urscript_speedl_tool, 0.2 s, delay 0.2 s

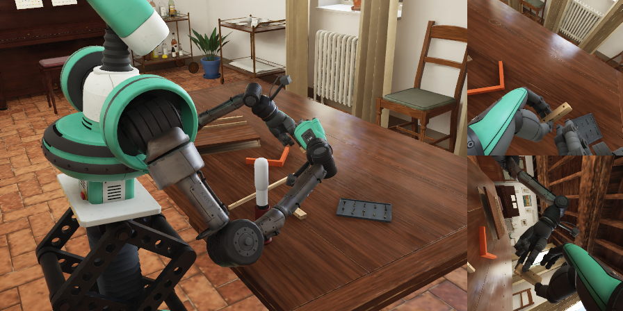R 206 516 1237, 36 42 83, -53 -64 56, 35, tips 15 22 124, 23 71 125, 6 72 125, -10 40 66, -21 39 59. L 190 555 1276, 54 63 -56, -33 -45 -83, 8, tips 15 -34 125, 24 -57 125, 6 -56 126, -10 -43 57, -21 -41 52. Base. Camera 706, -2 41 91, 100 4 0

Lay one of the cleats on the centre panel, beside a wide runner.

speedl(in_tool([-0.010, -0.028, -0.007, 0.15, 0.02, 0.12]), a=5) # right
rq_move(162) # right
set_thumb([0.000, 0.000, 0.000]) # right
set_index([0.000, 0.000, 0.000]) # right
set_middle([0.000, 0.000, 0.000]) # right
set_ring([0.000, 0.000, 0.000]) # right
set_little([0.000, 0.000, 0.000]) # right
speedl(in_tool([-0.024, -0.031, -0.052, 0.05, -0.04, -0.04]), a=5) # left
rq_move(255) # left
set_thumb([0.000, 0.000, 0.000]) # left
set_index([0.000, 0.000, 0.000]) # left
set_middle([0.000, 0.000, 0.000]) # left
set_ring([0.000, 0.000, 0.000]) # left
set_little([0.000, 0.000, 0.000]) # left
set_base([0.000, 0.000, 0.00])
